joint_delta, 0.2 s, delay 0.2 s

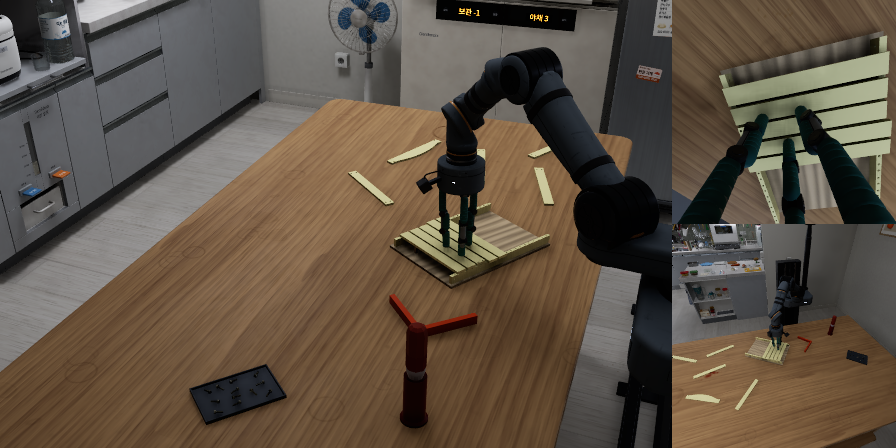R joints 3 37 49 86 -15 56 38, 536 -274 48, -4 3 -100, 100 -5 -4, 42. Torso joints 703. Base. Camera 182 1202 945, 35 -80 -49, -92 -39 -2

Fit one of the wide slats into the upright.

R502498494499497509497501
